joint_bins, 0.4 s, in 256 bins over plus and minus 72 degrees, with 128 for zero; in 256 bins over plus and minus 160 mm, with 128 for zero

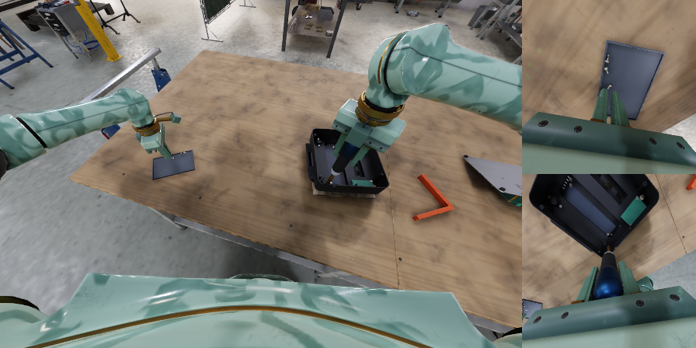R joints 94 47 -80 120 130 -120 -30, 431 -190 203, -1 0 -100, -61 -79 1, 35. L joints 82 51 -90 78 107 -88 161, 546 366 34, 0 1 -100, -95 -30 0, 8. Torso joints 276. Base. Head 3 58. Camera 160 3 537, 53 2 -85, 5 -100 0

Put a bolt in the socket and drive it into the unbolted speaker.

127 128 128 128 127 128 128 59 128 128 128 128 128 128 128 21 128 128 128 128 128 128
